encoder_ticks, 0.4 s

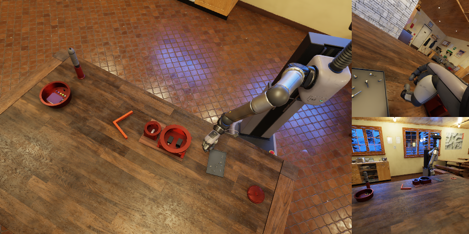R joints 115 28 -37 104 -24 54 51, 421 -506 72, 41 -1 -91, 63 -72 28, 5, tips 15 27 91, 15 52 91, 6 37 62, -8 34 56. Torso joints 773. Base. Camera 923 -716 1168, -52 1 -85, -15 98 10
3351,2372,1624,3232,1773,2658,2626,5,15,27,91,15,52,91,6,37,62,-8,34,56,773,0,0,2048

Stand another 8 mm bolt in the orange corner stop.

3336,2260,1656,3181,1688,2492,2609,5,15,27,91,15,51,92,6,37,62,-8,34,56,773,0,0,2048
